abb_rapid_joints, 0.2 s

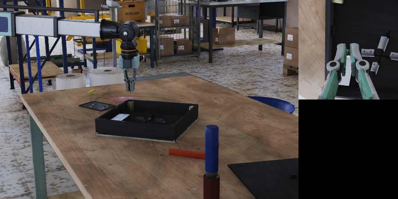R joints 35 86 158 158 4 -88 88, 687 -430 138, 3 8 -100, 83 -55 -2, 6. Torso joints 685. Base. Camera 25 -2271 583, 36 90 -25, 92 -38 -2
MoveAbsJ [35.3,86.3,158.1,157.8,4.4,-87.8,88.1], vmax, fine, tool0;
g_MoveTo 6.0;
Set_torso [685.0];
Set_base [0.0,0.0,0.0];

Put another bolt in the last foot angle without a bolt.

MoveAbsJ [34.7,85.2,180.3,180.0,-6.2,-87.1,95.6], vmax, fine, tool0;
g_MoveTo 0.3;
